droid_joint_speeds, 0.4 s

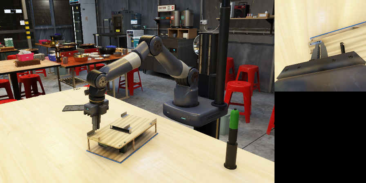R joints -4 60 43 -7 75 79, 689 23 861, 5 -12 -99, -95 -30 -1, 6. Torso joints 430. Base. Camera 1184 949 1332, -60 -75 -29, -78 63 -3

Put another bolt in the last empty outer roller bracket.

[0.00, 0.03, 0.02, 0.00, -0.04, -0.02, 1.00, 0.000, 0.000, 0.000, 0.000]
